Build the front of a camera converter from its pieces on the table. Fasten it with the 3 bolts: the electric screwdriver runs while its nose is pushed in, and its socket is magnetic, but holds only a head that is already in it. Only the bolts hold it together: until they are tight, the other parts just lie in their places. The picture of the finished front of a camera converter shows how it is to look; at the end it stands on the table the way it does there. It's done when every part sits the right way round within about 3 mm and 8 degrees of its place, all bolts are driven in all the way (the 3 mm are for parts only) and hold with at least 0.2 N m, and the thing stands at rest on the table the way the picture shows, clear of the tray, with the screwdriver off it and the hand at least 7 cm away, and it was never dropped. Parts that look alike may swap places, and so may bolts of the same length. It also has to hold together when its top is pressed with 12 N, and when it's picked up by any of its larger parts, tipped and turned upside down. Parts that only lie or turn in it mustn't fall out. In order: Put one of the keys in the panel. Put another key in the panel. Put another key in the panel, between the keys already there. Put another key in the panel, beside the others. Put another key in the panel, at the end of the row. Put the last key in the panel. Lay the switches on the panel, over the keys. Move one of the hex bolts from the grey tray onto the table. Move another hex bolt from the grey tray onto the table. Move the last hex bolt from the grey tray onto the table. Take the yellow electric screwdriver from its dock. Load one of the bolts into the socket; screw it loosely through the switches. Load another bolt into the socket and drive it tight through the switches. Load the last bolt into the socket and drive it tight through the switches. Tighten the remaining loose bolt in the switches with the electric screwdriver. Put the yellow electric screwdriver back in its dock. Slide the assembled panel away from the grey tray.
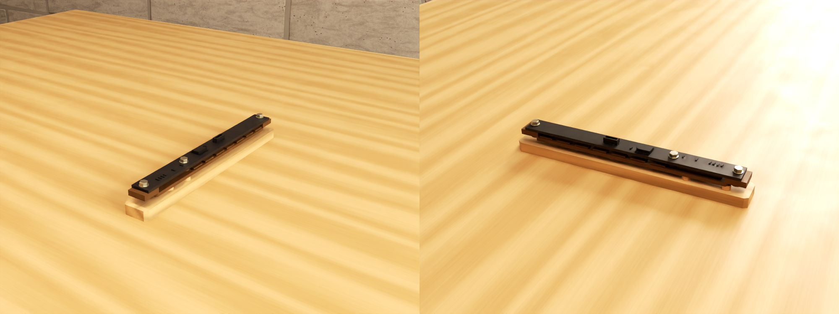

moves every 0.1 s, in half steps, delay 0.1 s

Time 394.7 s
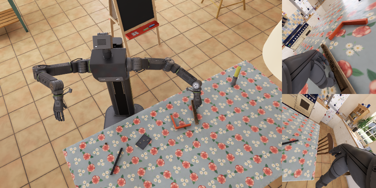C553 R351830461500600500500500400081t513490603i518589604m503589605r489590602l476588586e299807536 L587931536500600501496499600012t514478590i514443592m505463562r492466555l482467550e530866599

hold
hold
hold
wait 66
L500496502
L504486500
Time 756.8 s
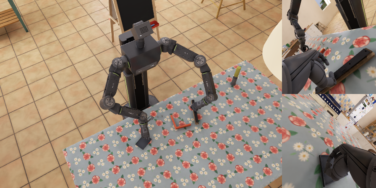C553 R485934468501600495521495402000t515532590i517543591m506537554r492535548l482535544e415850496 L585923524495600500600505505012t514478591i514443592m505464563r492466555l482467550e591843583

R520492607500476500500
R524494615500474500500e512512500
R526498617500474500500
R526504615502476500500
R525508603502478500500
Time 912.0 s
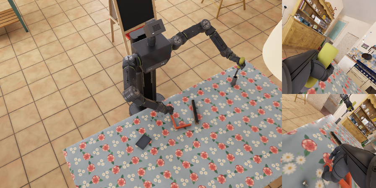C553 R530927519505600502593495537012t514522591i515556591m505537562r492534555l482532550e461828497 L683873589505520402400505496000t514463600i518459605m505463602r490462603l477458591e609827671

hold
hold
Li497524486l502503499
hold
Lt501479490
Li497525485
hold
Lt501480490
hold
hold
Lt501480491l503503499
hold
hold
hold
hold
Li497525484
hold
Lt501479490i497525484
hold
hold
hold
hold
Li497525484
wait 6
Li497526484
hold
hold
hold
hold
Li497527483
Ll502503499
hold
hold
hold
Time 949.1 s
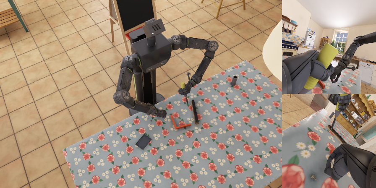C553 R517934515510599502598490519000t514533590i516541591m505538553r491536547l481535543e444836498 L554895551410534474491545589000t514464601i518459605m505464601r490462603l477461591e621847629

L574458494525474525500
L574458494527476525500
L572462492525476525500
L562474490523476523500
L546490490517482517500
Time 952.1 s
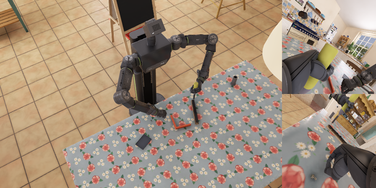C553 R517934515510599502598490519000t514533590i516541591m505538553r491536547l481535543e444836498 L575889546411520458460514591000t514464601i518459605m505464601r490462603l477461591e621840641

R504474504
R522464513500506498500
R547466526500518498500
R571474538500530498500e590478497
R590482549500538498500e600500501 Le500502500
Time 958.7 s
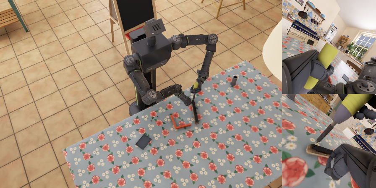C553 R572930541512599493585486450000t514533590i516541591m505538553r491536547l481535543e491859512 L575889546411520458460514591000t514464601i518459605m505464601r490462603l477461591e621840641

hold
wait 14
L496500500
L494506500
L492510502500498500500
L492510502
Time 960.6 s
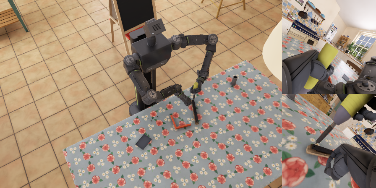C553 R572930541512599493585486450000t514533590i516541591m505538553r491536547l481535543e491859512 L575889546411520458460514591000t514464601i518459605m505464601r490462603l477461591e621840641

L494508502
hold
hold
hold
hold
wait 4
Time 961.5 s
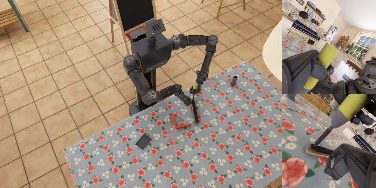C553 R572930541512599493585486450000t514533590i516541591m505538553r491536547l481535543e491859512 L574891546411519458460514590000t514464601i518459605m505464601r490462603l477461591e621841640

hold
hold
hold
hold
hold
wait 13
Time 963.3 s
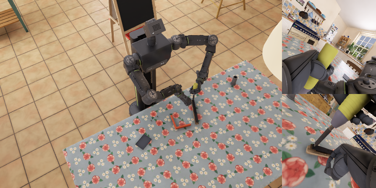C553 R572930541512599493585486450000t514533590i516541591m505538553r491536547l481535543e491859512 L574891546412519458460514590000t514464601i518459605m505464601r490462603l477461591e621841640

hold
hold
hold
hold
hold
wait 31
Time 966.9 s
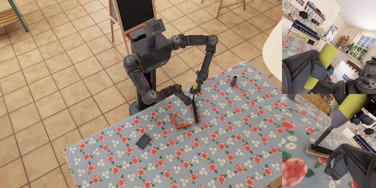C553 R572930541512599493585486450000t514533590i516541591m505538553r491536547l481535543e491859512 L574891546412519458460514590000t514464601i518460605m505464601r490462603l477461591e621841640

hold
hold
hold
hold
hold
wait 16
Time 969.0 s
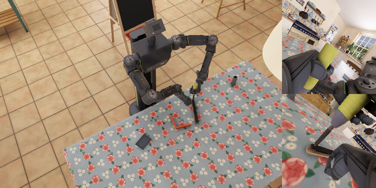C553 R572930541512599493585486450000t514533590i516541591m505538553r491536547l481535543e491859512 L574891546412519458460514590000t514464601i518460605m505464601r490462603l477461591e621841640

hold
hold
L498498498
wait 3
L496500502
L496502502
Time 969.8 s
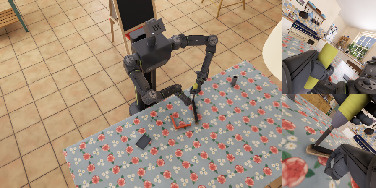C553 R572930541512599493585486450000t514533590i516541591m505538553r491536547l481535543e491859512 L575891546411519458460514590000t514464601i518460605m505464601r490462603l477461591e621841640

L496502502
L496502502
L496502502
L496502502
hold
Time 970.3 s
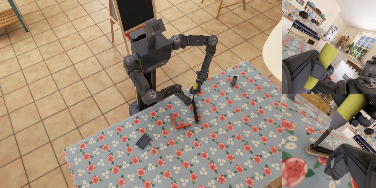C553 R572930541512599493585486450000t514533590i516541591m505538553r491536547l481535543e491859512 L574892546412519458460514590000t514464601i518460605m505464601r490462603l477461591e621842639

hold
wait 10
L500496500
hold
L500498500
L498502500
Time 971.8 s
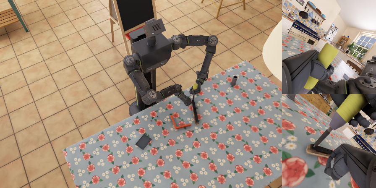C553 R572930541512599493585486450000t514533590i516541591m505538553r491536547l481535543e491859512 L575892546412519458460514590000t514464601i518460605m505464601r490462603l477461591e621842639

hold
L496504502
L496506502
L498508502
L498506500
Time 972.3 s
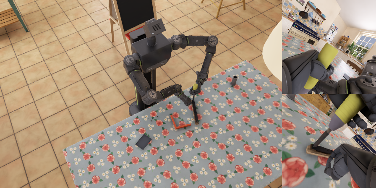C553 R572930541512599493585486450000t514533590i516541591m505538553r491536547l481535543e491859512 L575894546411519458460514590000t514464601i518460605m505464601r490462603l477461591e621842639

L498506500
L498506500
hold
hold
hold
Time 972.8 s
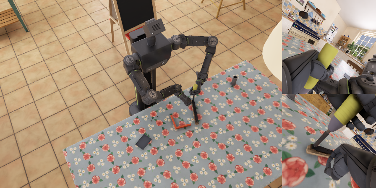C553 R571930541512599493585486450000t514533590i516541591m505538553r491536547l481535543e491859512 L574894546412520458460514591000t514464601i518459605m505464601r490462603l477461591e621843638

hold
hold
hold
hold
hold
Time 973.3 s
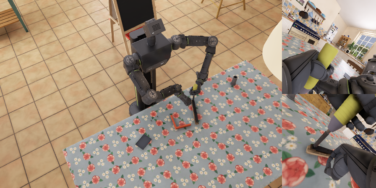C553 R571930542512599493585486450000t514533590i516541591m505538553r491536547l481535543e491859512 L574894546412520458460514591000t514464601i518459605m505464601r490462603l477461591e621843638

hold
hold
hold
hold
Ll500503499
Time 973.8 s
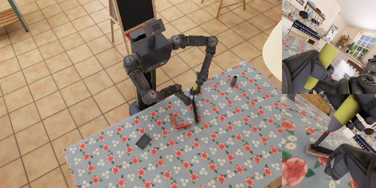C553 R571930541512599493585486450000t514533590i516541591m505538553r491536547l481535543e491859512 L575894546412520458460514590000t514464601i518460605m505464601r490462603l477461591e621843638

hold
hold
hold
hold
hold
hold
hold
hold
hold
hold
hold
hold
hold
hold
hold
hold
hold
hold
hold
hold
hold
hold
hold
hold
hold
hold
Ll499503499
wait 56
Li497525484
hold
hold
hold
hold
hold
hold
hold
hold
hold
hold
hold
hold
hold
hold
hold
hold
hold
hold
hold
hold
hold
hold
hold
hold
hold
hold
hold
L498504502
hold
hold
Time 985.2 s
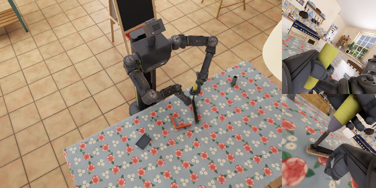C553 R571930541512599493585486450000t514533590i516541591m505538553r491536547l481535543e491859512 L574894546412520458460514591000t514464601i518460605m505464601r490462603l477461591e621843638

hold
hold
L498502500
hold
hold
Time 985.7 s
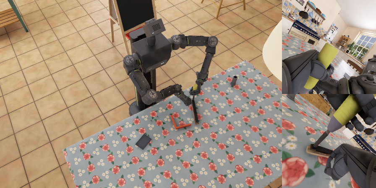C553 R571930541512599493585486450000t514533590i516541591m505538553r491536547l481535543e491859512 L574895546412520458460514590000t514464601i518460605m505464601r490462603l477460591e621843638

hold
hold
hold
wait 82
L498498502
L498494502
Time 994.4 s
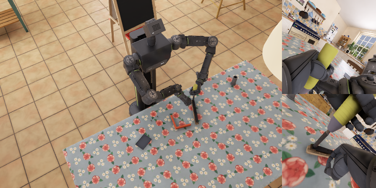C553 R571930541512599493585486450000t514533590i516541591m505538553r491536547l481535543e491859512 L575895546412520458460514591000t514464601i518460605m505464601r490462603l477460591e621843638

L498494492506500500500
L499498480516500501500
L499500468524500501500
L499500464528500501500
L499502462530500499500
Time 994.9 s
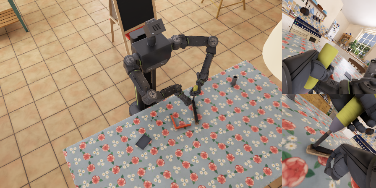C553 R572930541512599493586486450000t514533590i516541591m505538553r491536547l481535543e491859512 L575895543411522459460506591000t514464601i518460605m505464601r490462603l477460591e622842637

L499504462532500499500
L499508462532500499500i497526483
L499512462532500499500
L497516462532500499500
L497518464532500499500
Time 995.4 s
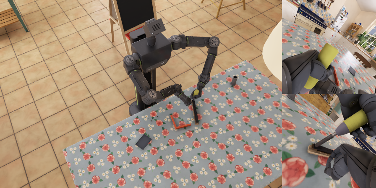C553 R571930542512599493585486450000t514533590i516541591m505538553r491536547l481535543e491859512 L575896535411530466460486591000t514464601i518460604m505464601r490462603l477460591e623838629

L497512472526500499500i497525484
L497502484
L498492496
L498488502
L498488502
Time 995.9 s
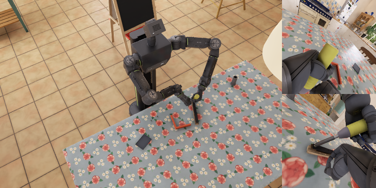C553 R571930541512599493585486450000t514533590i516541591m505538553r491536547l481535543e491859512 L575899530411535471460471587000t514464601i518460605m505464601r490462603l477460591e623833619

hold
hold
hold
hold
hold
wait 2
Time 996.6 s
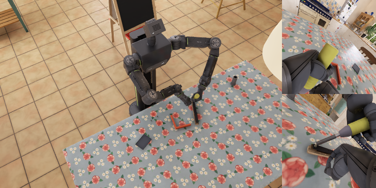C553 R572930541512599493586486450000t514533590i516541591m505538553r491536547l481535543e491859512 L575898530411535471460471587000t514464601i518460605m505464601r490462603l477460591e623832619

Ll500504499
hold
hold
hold
Ll501504498
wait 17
Ll499502499
hold
hold
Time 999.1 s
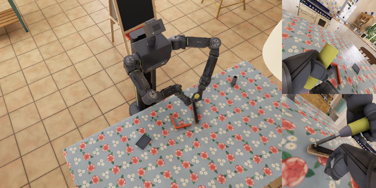C553 R572930541512599493585486450000t514533590i516541591m505538553r491536547l481535543e491859512 L575898530411535471460471587000t514464601i518460605m505464601r490462603l477461590e623832619

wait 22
Ll498502499
hold
hold
Ll498502500
hold
hold
hold
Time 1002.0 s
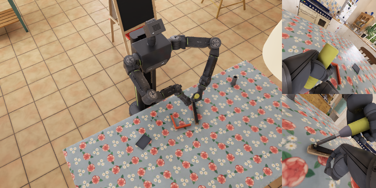C553 R572930541512599493586486450000t514533590i516541591m505538553r491536547l481535543e491859512 L575898530411535471460471587000t514464601i518460605m505464601r490462603l477460591e623832619

Ll499503499
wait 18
R496494500 L496492500
R492478498 L496478494
R478468493500496500500 L494462490
R451472480500484502500 L482452489496504496500
R421486467500472502500e412484451 L464454497488510492500
R399500457500466502500 L446476508480518487500
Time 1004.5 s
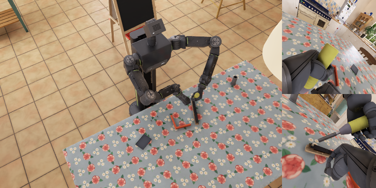C553 R567926539512599494588486455000t514533590i516541591m505538553r491536547l481535543e488857509 L574892528411536471461473588000t514464601i518460605m505464601r490462603l477460591e623828619

R390510452500462502500 L433500522474522485500
R388512450500462502500e381464462 L427516530470526485500
R388514452500460502500 L427522534469526483500
R388514452500460502500 L423524533467526483500
R386516452502460502500e394452489 L421524533467526483500
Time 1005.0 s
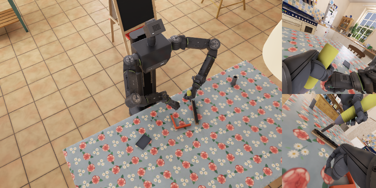C553 R543928529512599497597487482000t514533590i516541591m505538553r491536547l481535543e462851500 L559893533411541479476496597000t514464601i518460605m505464601r490462603l477460591e623838622

R386516450502462502500 L421524533467526483500
R386514450502462504500 L421524533469526483500
R392514450502464504500 L423524533469526481500
R401512455500466504500 L423522531469526481500
R419512463500472502500 L425522532469526483500
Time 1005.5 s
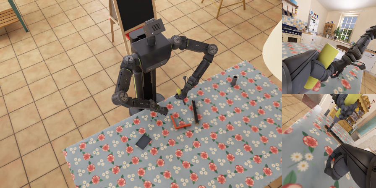C553 R519931518512599501599488510000t514533590i516541591m505538553r491536547l481535543e440841499 L542899541413548486497523597000t514464601i518460605m505464601r490462603l477460591e620852623

R439510474500480502500 L425522532469526483500
R460508485502488502500 L425526534469526483500
R476504491500492502500 L425526534469526481500
R488502496 L425526534469526481500
L425524534469526481500
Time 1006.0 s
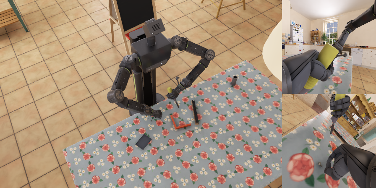C553 R508933514511599502597489522000t514533590i516541591m505538553r491536547l481535543e432837500 L526905548418556490520545587000t514464601i518460605m505464601r490462603l477460590e616863620

L423524533469526483500
L423524533469528483500
L423524535469528481500
L425524536469526481500
L425524536469526481500
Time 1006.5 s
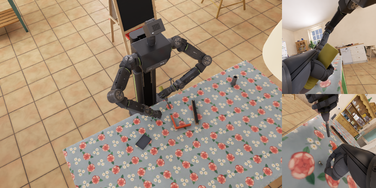C553 R508933513510599502597489523000t514533590i516541591m505538553r491536547l481535543e433836500 L509912555424564492543560567000t514464601i518460605m505464601r490462603l477460590e610871614

L427522536469526481500
L427522536469526481500
L429524534469526481500
L431526530469526483500
L441530520471524483500
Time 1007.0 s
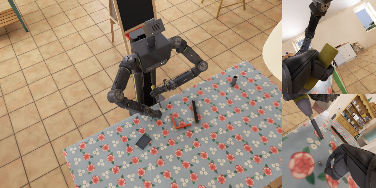C553 R508933513510599502597490523000t514533590i516541591m505538553r491536547l481535543e433836500 L493918562431572490562566541000t514464601i518460605m505464601r490462603l477460590e602878605

L462542499478518487500
L483550477488510492500
L497544470
L505530474
L504516486
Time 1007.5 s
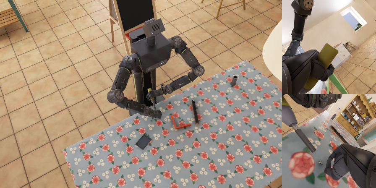C553 R508933513510599502597489523000t514533590i516541591m505538553r491536547l481535543e433836500 L486927561434574488570566526000t514464601i518460605m505464601r490462603l477460590e595882596

hold
hold
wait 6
L502496502498500500500
hold
hold
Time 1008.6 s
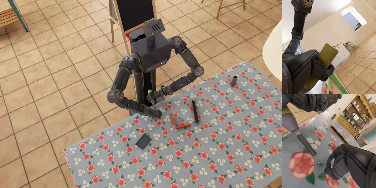C553 R508933513510599502597489523000t514533590i516541591m505538553r491536547l481535543e433836500 L486929559434574488570566526000t514464601i518460605m505464601r490462603l477460590e594882595

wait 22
Ll500503499
hold
hold
hold
hold
hold
Ll499502499
hold
hold
hold
hold
hold
hold
hold
hold
hold
R500500502 L502502502
R500508504502502500500 L504512498498502498500
R500516504 L506520494496504496500
R500522504 L506520492l498502500
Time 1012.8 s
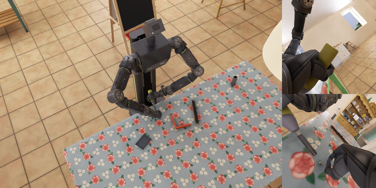C553 R508934513510599502597489523000t514533590i516541591m505538553r491536547l481535543e433837500 L487930558434574487570566526000t514464601i518460605m505464601r490462603l477460590e594882595

R500520502500502500500 L506516492498502498500
R500514504 L504510494
L504508492l499503499
L502502492
L504500492
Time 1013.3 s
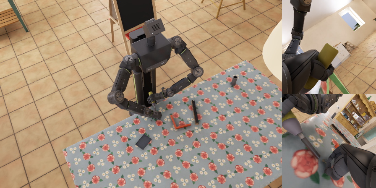C553 R508938514510599503597489521000t514533590i516541591m505538553r491536547l481535543e433841501 L488934556435575488571566524000t514464601i518460605m505464601r490462603l477460591e592883594

hold
L502498498
Li497526483
hold
Li497525484
hold
hold
Li497526484
hold
hold
Li497526484
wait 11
Ll500503499
hold
hold
hold
hold
hold
hold
hold
hold
Ll499502499
hold
hold
L502498502
L504498502
L506498502
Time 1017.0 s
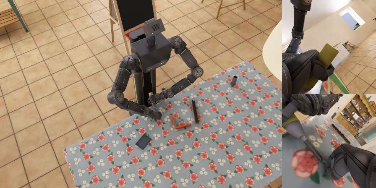C553 R508938514510599503597489521000t514533590i516542591m505538553r491536547l481535543e432841501 L488934555435575487571566524000t514464601i518459605m505464601r490462603l477460590e592882593

L506498500
L504498498
L502498496
R500502502 L500498496
R500506502 L500498496
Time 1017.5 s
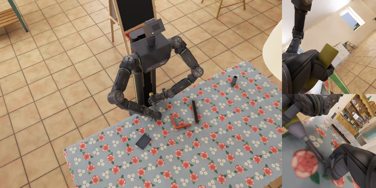C553 R508938514510599503597489521000t514533590i516542591m505538553r491536547l481535543e432841501 L489934554435575487571566524000t514464601i518459605m505464601r490462603l477460590e592882593

R502510502
R502510502 L502498500
R500512502 L504498500
R500514502t501506498
L502498498
